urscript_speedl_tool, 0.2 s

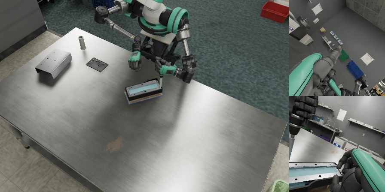R -44 1213 1206, 14 83 -55, -31 -49 -82, 7, tips 17 31 107, 18 63 108, 6 44 74, -10 40 66, -22 39 59. L 75 1054 1168, -52 -13 84, 83 17 54, 0, tips 66 -95 79, 22 -42 73, 5 -40 72, -11 -36 70, -29 -42 72. Base. Camera 1349, 0 77 63, 100 1 0

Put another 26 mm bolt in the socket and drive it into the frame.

speedl(in_tool([0.000, 0.000, 0.000, 0.00, 0.00, 0.00]), a=5) # right
rq_move(236) # right
set_thumb([0.000, 0.000, 0.000]) # right
set_index([0.000, 0.000, 0.000]) # right
set_middle([0.000, 0.000, 0.000]) # right
set_ring([0.000, 0.000, 0.000]) # right
set_little([0.000, 0.000, 0.000]) # right
speedl(in_tool([-0.010, 0.015, 0.043, -0.02, -0.10, 0.03]), a=5) # left
rq_move(255) # left
set_thumb([0.000, 0.000, 0.000]) # left
set_index([0.000, 0.000, 0.000]) # left
set_middle([0.000, 0.000, 0.000]) # left
set_ring([0.000, 0.000, 0.000]) # left
set_little([0.000, 0.000, 0.000]) # left
set_base([0.000, 0.000, 0.00])
